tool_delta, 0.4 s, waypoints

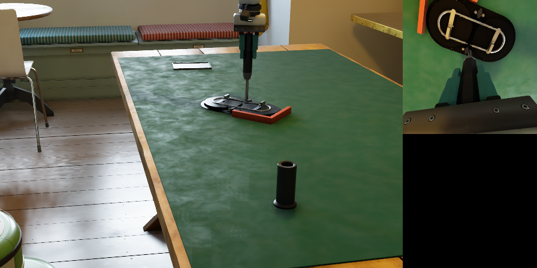R 145 416 1876, -1 100 -1, -100 -1 5, 28. Base. Camera 578, 0 34 94, 100 0 0

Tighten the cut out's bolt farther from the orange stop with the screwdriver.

R500500516501500500472
